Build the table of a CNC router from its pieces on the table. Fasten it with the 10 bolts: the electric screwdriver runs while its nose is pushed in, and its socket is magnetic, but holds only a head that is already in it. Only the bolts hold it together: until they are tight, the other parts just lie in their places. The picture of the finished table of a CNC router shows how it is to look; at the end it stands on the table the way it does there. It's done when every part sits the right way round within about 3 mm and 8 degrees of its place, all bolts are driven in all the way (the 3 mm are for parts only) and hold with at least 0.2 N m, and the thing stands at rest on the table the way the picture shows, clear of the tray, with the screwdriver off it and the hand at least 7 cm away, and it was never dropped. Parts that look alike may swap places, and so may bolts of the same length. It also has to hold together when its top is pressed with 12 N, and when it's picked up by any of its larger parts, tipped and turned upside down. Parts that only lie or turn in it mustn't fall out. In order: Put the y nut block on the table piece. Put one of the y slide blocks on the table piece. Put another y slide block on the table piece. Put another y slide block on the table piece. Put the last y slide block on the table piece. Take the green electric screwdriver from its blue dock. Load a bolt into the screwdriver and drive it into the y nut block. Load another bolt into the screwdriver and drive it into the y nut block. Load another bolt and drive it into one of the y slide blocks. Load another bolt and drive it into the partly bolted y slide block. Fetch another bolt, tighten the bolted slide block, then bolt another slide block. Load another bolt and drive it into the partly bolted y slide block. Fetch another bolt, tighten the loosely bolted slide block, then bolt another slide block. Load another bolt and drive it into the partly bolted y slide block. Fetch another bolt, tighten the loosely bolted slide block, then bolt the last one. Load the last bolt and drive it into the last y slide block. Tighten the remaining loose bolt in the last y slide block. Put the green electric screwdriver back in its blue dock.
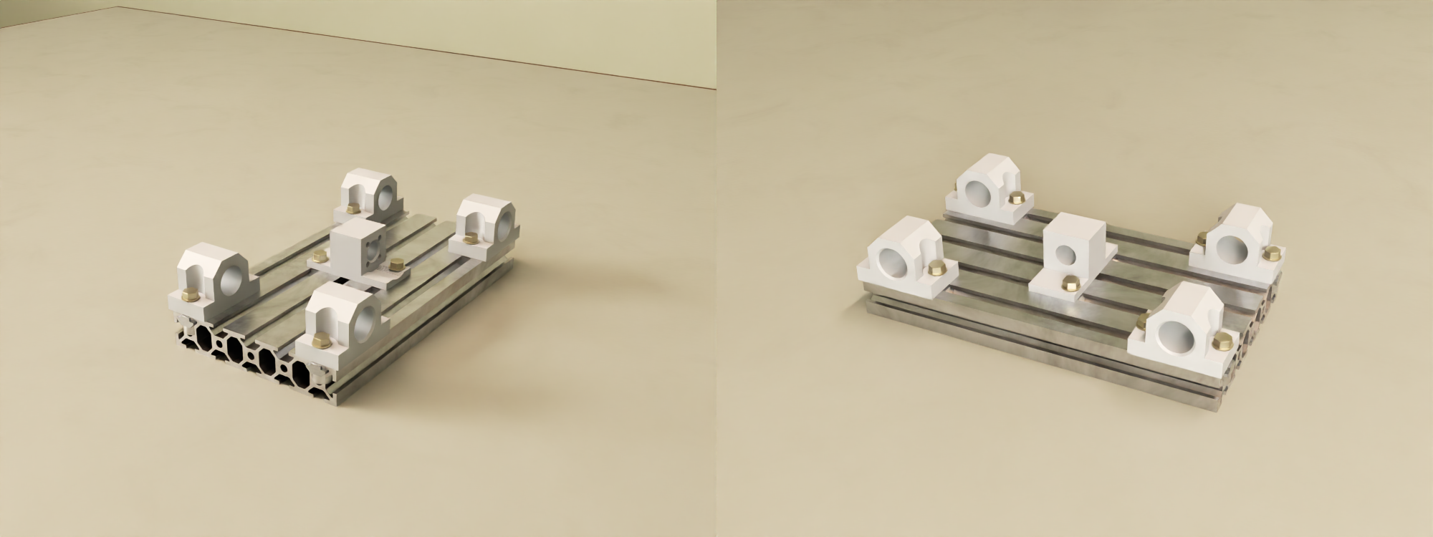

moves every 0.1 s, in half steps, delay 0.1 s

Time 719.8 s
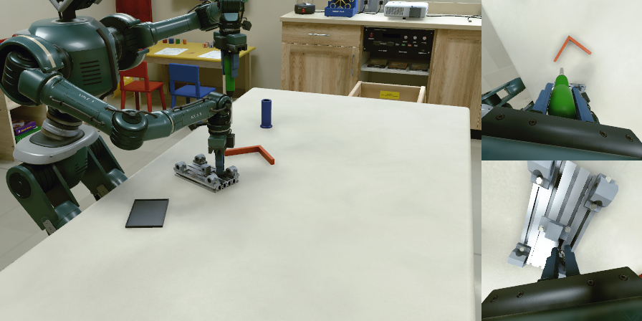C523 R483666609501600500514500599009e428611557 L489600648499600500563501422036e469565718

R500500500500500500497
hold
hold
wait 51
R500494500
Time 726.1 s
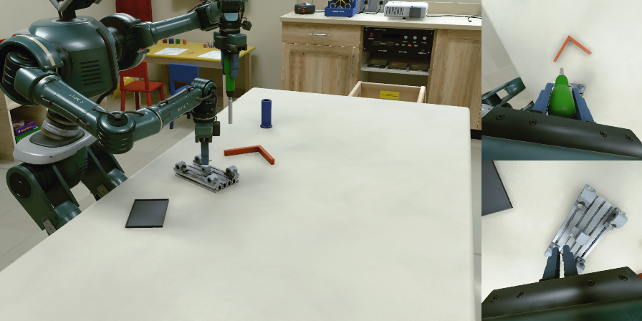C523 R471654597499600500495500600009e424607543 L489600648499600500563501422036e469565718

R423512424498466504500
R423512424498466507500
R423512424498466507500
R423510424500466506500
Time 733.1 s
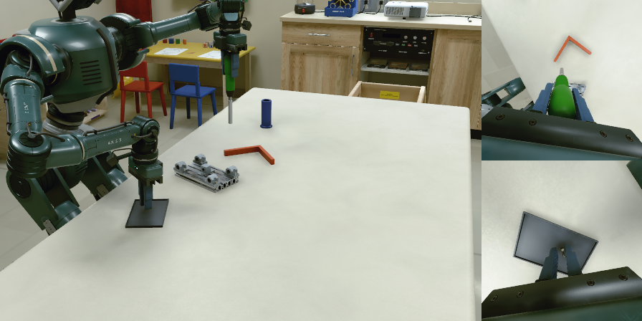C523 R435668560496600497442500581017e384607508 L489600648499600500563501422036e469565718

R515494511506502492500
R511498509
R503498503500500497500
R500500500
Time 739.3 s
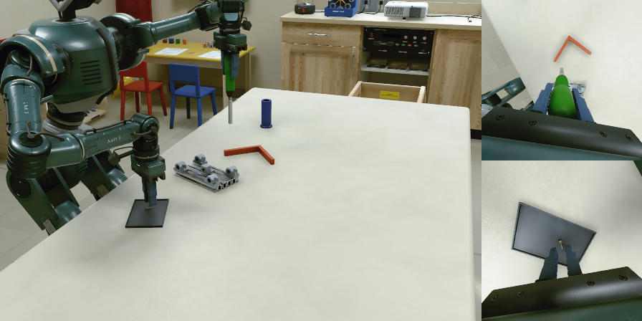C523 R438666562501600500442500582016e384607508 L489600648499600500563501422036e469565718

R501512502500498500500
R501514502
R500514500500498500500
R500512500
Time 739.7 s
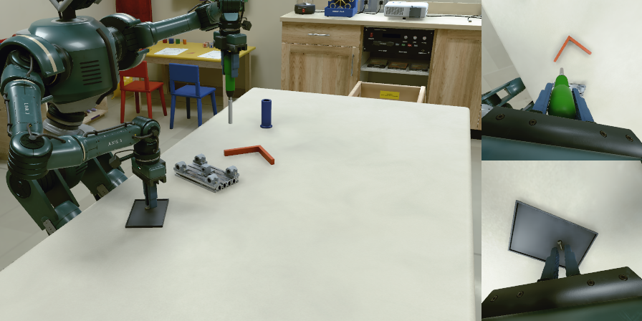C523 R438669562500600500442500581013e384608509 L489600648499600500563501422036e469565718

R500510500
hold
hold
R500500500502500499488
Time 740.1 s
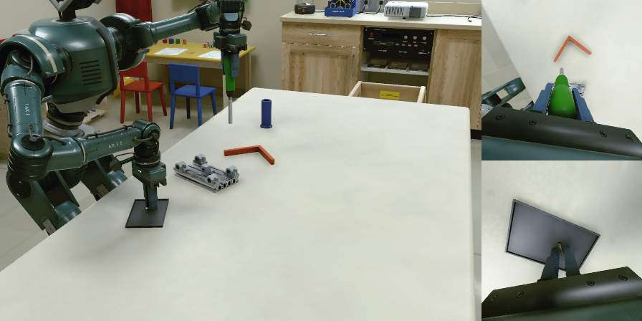C523 R438671562500600500441500581013e384609509 L489600648499600500563501422036e469565718

hold
R500500500500500500500
hold
hold
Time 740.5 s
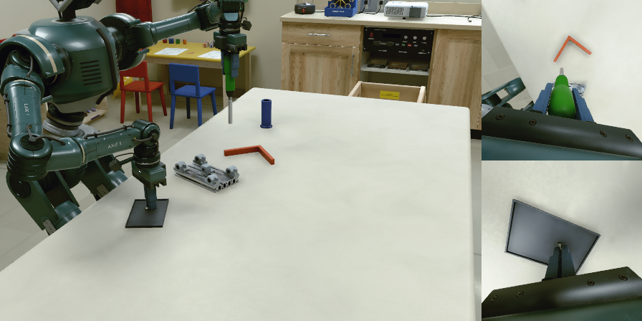C523 R438671562501600501441500581003e384609509 L489600648499600500563501422036e469565718

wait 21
R500496500 L497498497
R500478500 L488498484
R500456500 L477496464
R500442503504506505500 L463496442
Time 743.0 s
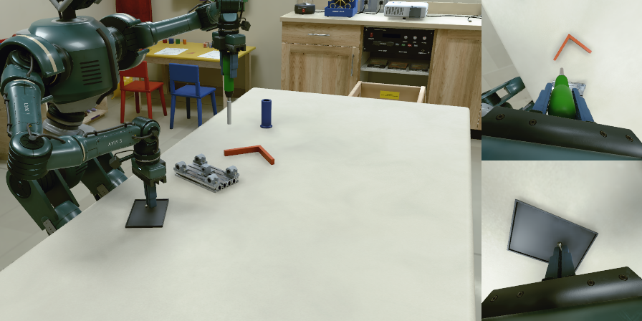C523 R438668563501600501441500581003e384608509 L488600645499600500563501422036e470564717

R501442507508514512500 L453498427
R503464513512522516500 L446498417e519480433
R504488517514526519500 L445498415
R506498519516528521500 L444498414499500498500
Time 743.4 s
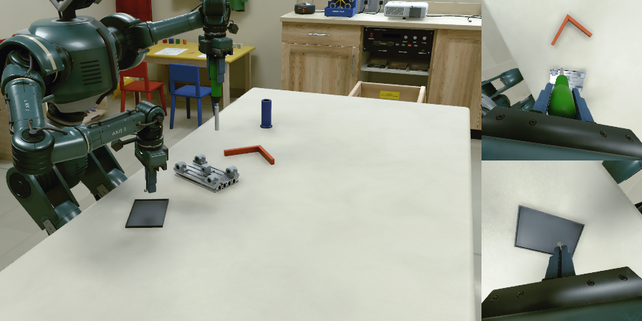C523 R439658564492599508452490587003e387605508 L478600629499600501563501422036e474562705

R506500519516528521500 L445498415
R504498520516528521500 L446498417e504484417
R504498520514528519500 L446500420
R506498519514528519500 L453500427
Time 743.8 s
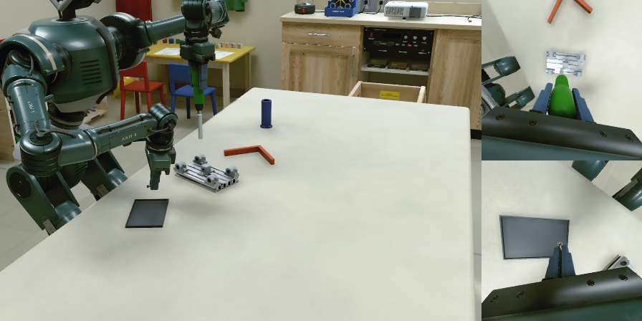C523 R440658569479595522474473593003e390607511 L466600611500600500563500422036e476558687

R509498519516528521500 L460500439
R509498519516530521500 L470500457
R507498520514530519500 L481500472e492492473
R509496519514528519500e505506503 L491500487
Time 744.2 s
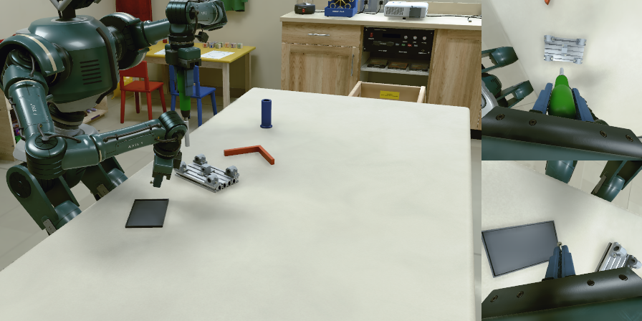C523 R441658573471588537500461592003e392610513 L458600599500600500563500422036e476557672

R509496519516528521500
R509496519516528521500
R509496519514528519500
R510496518514528519500
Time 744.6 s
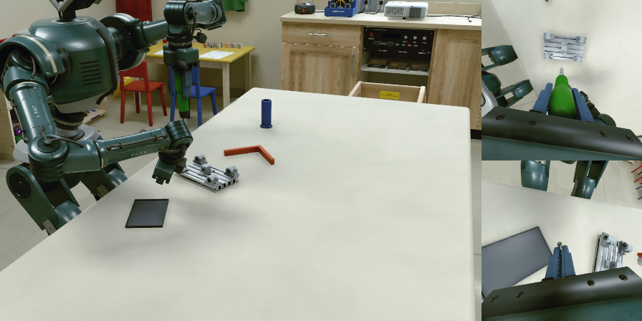C523 R443657577468578553526453585003e393612514 L458600598500600500563500422036e475556671

R510496518516528521500
R510496518516528521500
R510496518514528519500
R511494519514528519500
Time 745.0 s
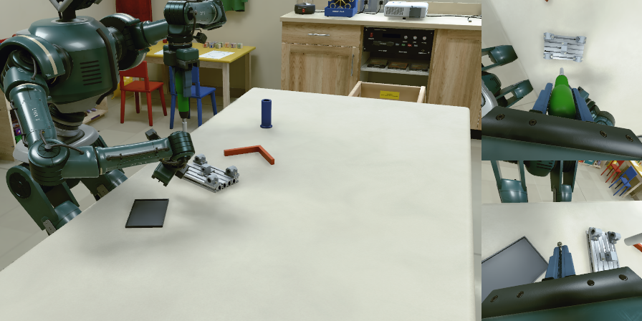C523 R444656580469568566547451573003e392615515 L458600598500600500563500422036e475556671

R513496518516528521500
R513496518516528521500
R512496516514528519500
R512494516514530519500
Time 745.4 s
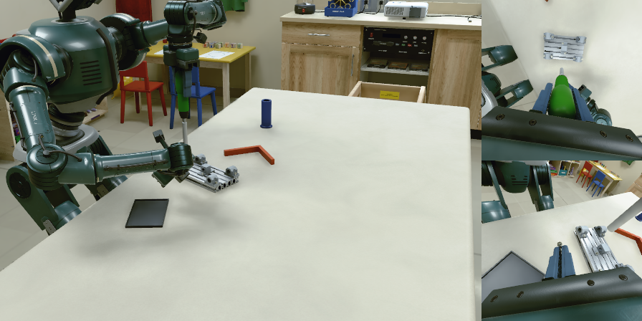C523 R447655585475554580571453553003e390618516 L458600598500600500563500422036e475556671

R514496517516530521500
R514496517516528521500
R514496517516528521500
R513496515514528519500
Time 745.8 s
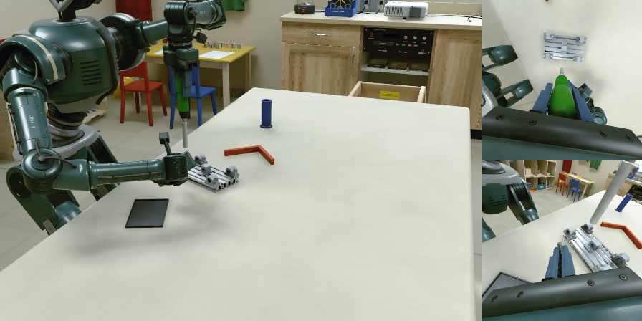C523 R450654589486542590587461531003e386621517 L458600598500600500563500422036e475556671

R514494517514528519500
R514494517516528521500
R515496514516528521500e479508500
R515496514514530519500
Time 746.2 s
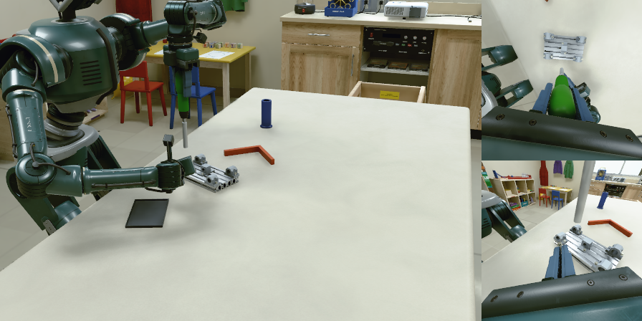C523 R453653592500530595596474508003e382624518 L458600598500600500563500422036e475556671

R515498514514530519500
R516498512517528520500
R516496512517526520500
R515494514513524518500
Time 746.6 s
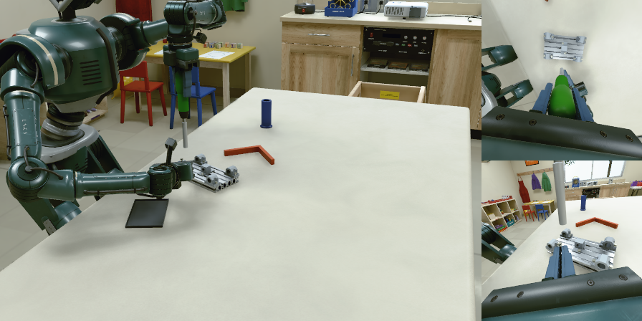C523 R455653595515522596598487488003e377627518 L458600598500600500563500422036e475556671

R512494514510522515500
R510490521507514508500
R507488523503506503500
R506490516
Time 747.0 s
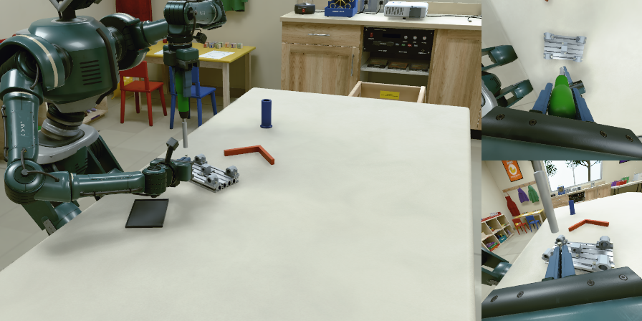C523 R458651599528516595596499472003e374629519 L458600598500600500563500422036e475556671

hold
hold
hold
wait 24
R499500498500494500500
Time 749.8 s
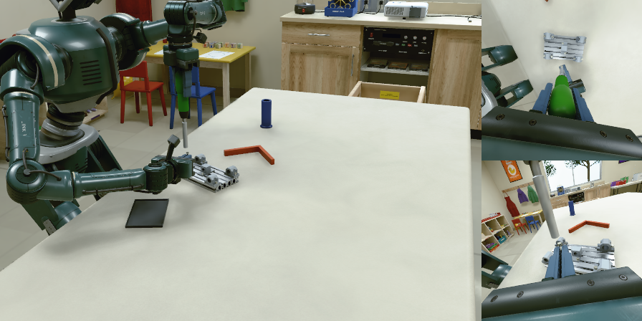C523 R459650600528516595596499472003e375629519 L458600598500600500563500422036e475556671

R497498500500484500500
R499496498500476500500
R497494497498468501500
R495492497498468501500
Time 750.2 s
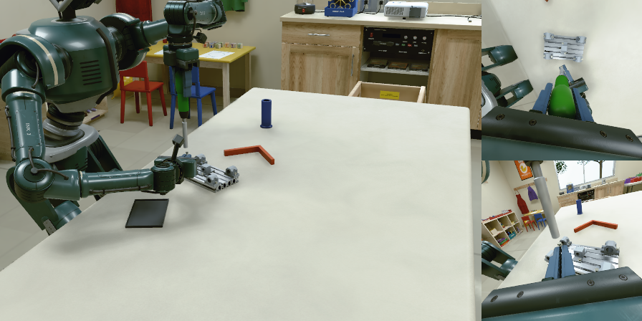C523 R458649600515516597599499485003e379628520 L458600598500600500563500422036e475556671

R497492497500474500500
R499494498500484500500
R499492498500490500500
R497490500
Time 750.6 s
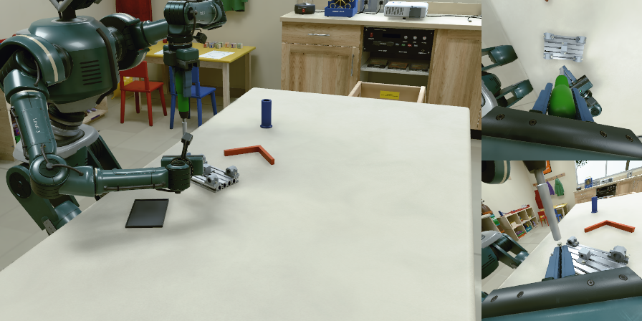C523 R458648599499517599600500501003e387627522 L458600598500600500563500422036e475556671

R500490500
R500490500
R500490500
R500494500500490500500
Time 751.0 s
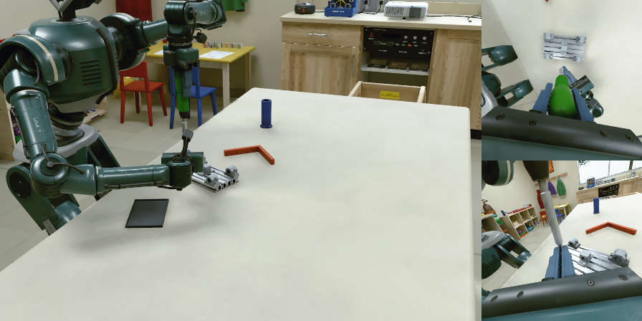C523 R457646599497517599600500503003e388626522 L458600598500600500563500422036e475556671

R500496500500480500500
R500496500500474500500
R500496500502472499500
R498500501500482500500
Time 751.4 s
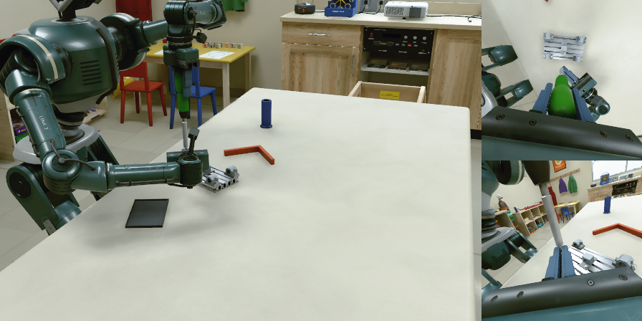C523 R457645599483517597598500518003e394625525 L458600598500600500563500422036e475556671

hold
R499500498500498500500
Re504494499
hold
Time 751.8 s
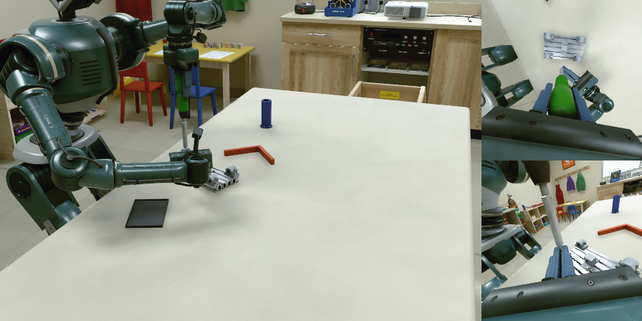C523 R457645599477517596597500523003e398624527 L458600598500600500563500422036e475556671

hold
hold
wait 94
R500500500500500500515
R500500500500500500509
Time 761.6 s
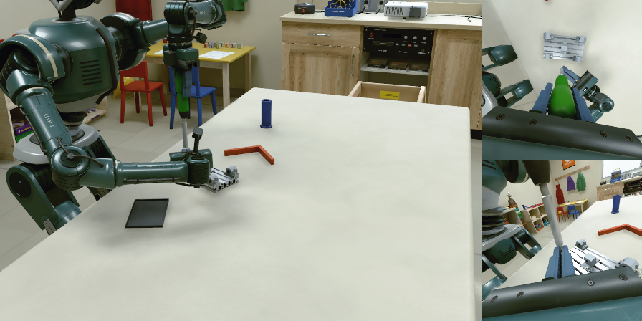C523 R457645599477517596597500524003e399623527 L458600598500600500563500422036e475556671

hold
hold
hold
R502498487
R506496473
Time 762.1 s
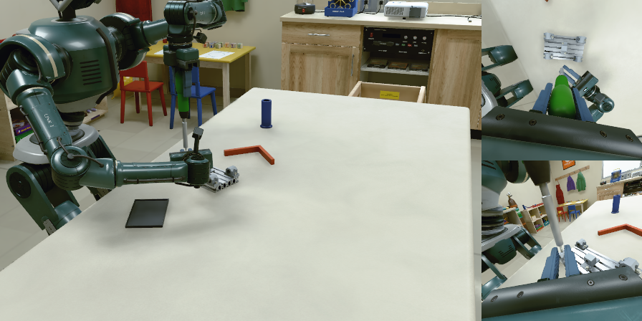C523 R457645599477517596597500524012e399623527 L458600598500600500563500422036e475556671

R508494464
R508494461 L503498500
R506494468 L522504507
R504496478 L544510514
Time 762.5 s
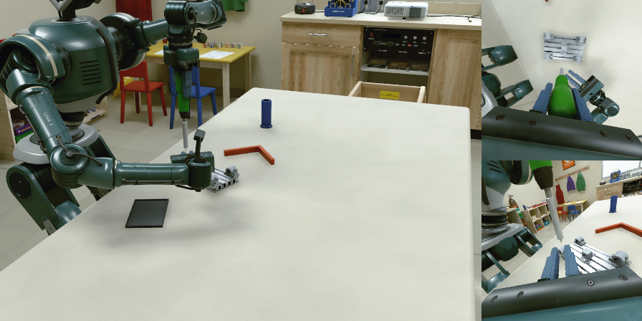C523 R459644591477517596597500524012e399622526 L458600598500600500563500422036e475556671

R504498489 L569518525
L587522530
L595526534
R500500503500502500500 L591528532
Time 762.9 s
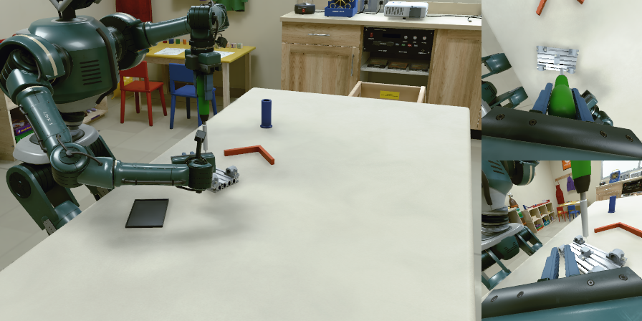C523 R460643589477517596597500524012e400621525 L474605604500600500563500422036e477560677

R502502509496508501500 L568538523e504518523
R506506516493514501500 L540544513
R511508525487520501500 L515540505
R516508531483528502488 L504530502
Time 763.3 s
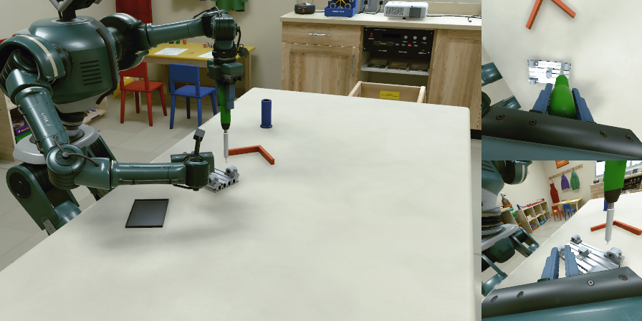C523 R461644592484520597599501516012e398622524 L487614608500600500563500422036e478565683

R517508535483532502500 L498518501
R517510535483534502500e474490480 L500508500
R519510534482534500500 L500502500
R519510534480534501500 L500502500
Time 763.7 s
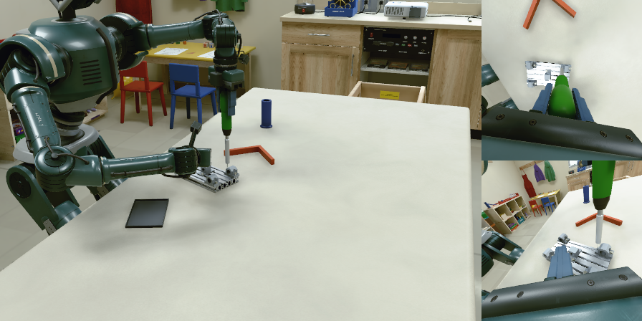C523 R465646599506533594600503493000e392621520 L487618608500600500563500422036e478568683

R518510532481534503500
R518512532483532502500 L500502500
R517528535487524501500
R516544537492516499500 L498502501
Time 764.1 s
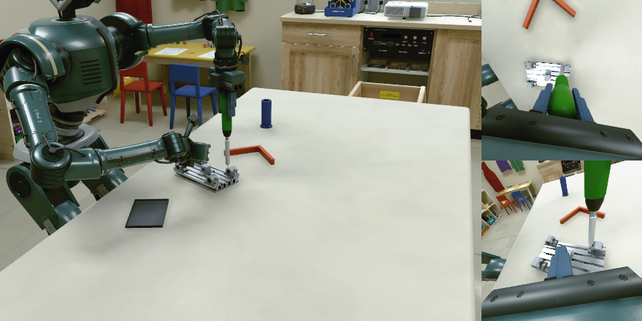C523 R469649606527546585595501469000e391617517 L487619608500600500563500422036e478568683

R512542529
R509530519497504500500
R502518509
R500506503500500500500
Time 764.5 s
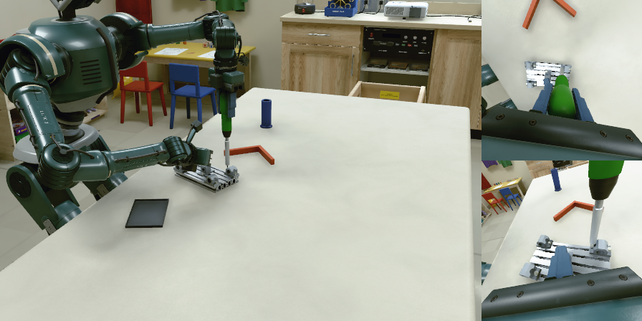C523 R471657612532548582593500464000e395620521 L487619609500600500563500422036e478568684

hold
hold
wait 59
L500500500
L500502500
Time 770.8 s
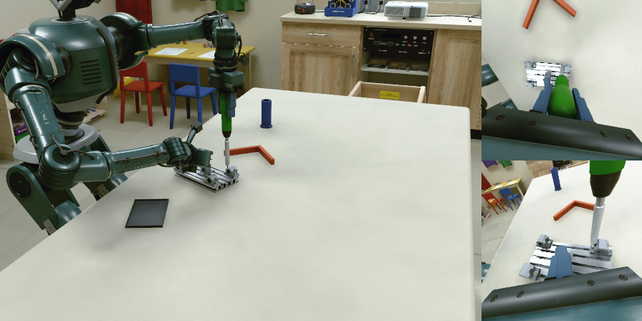C523 R471657612532548582593500464000e395620521 L487619609500600500563500422036e478568684

L500504500
L500504500
L500502500
L500502500
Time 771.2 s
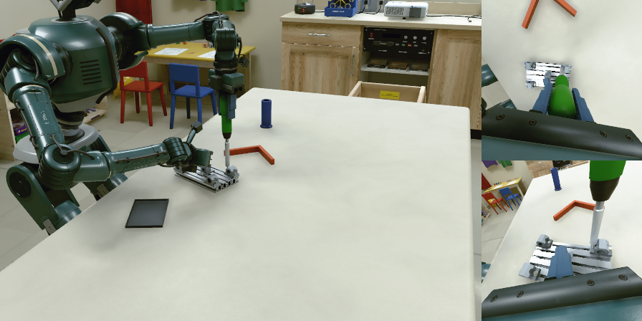C523 R471657612532548582593500464000e395620521 L487620609500600500563500422036e479569684

L500502500
hold
hold
L500498500
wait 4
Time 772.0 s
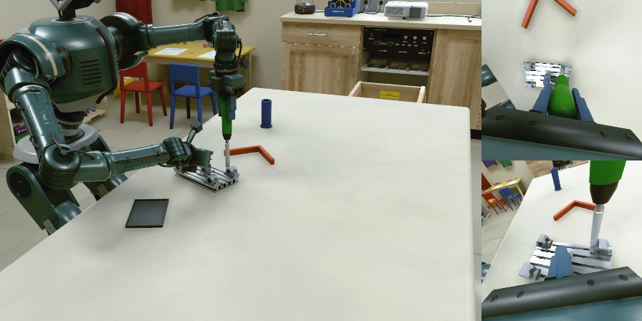C523 R471657612532548582593500464000e395620521 L487621609500600500563500422036e479569684

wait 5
L499500498
L499504498
L497504500
L498502501
L500502500
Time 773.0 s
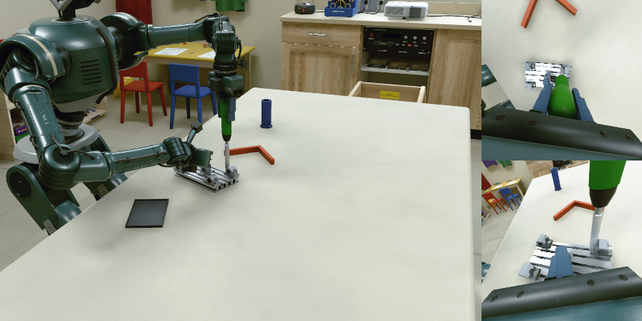C523 R471657612532548582593500464000e395620521 L487622608500600500563500422036e479570683

L500502500
L500502500
L500502500
hold
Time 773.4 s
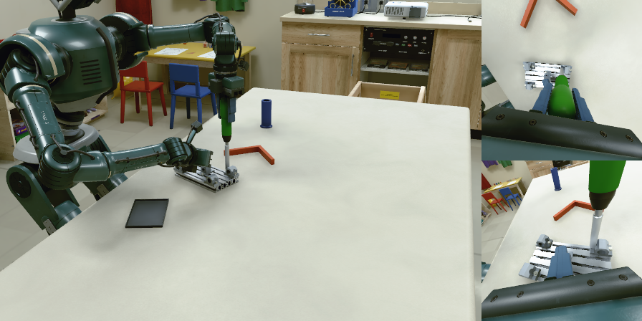C523 R471657612532548582593500464000e395620521 L487623608500600500563500422036e479570684

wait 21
R500502500 L500502500
R500506500 L500504500
R500510500 L500506500
R502510499 L500508500
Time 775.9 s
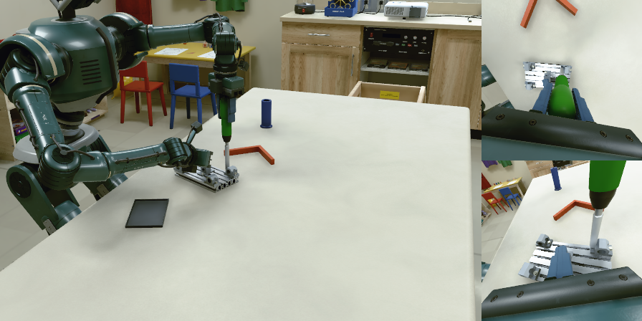C523 R471658612532548582593500464000e395620521 L487623608500600500563500422036e479570683

R502508499 L500510500
R502508499
R499510498
R499510498
